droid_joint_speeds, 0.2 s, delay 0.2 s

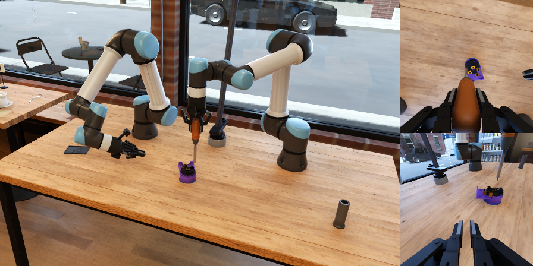R joints -16 21 114 74 57 21, 424 -250 858, -55 72 -42, 81 58 -6, 13. L joints 35 3 98 102 90 45, 399 15 1030, -1 0 -100, 17 -98 0, 35. Camera 1699 484 1664, -85 -30 -43, -35 94 4

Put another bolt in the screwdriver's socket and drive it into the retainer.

[-0.38, -0.38, 0.19, 0.41, 0.50, 0.16, 0.85, 0.00, 0.01, 0.05, 0.06, 0.00, 0.00, 0.71]
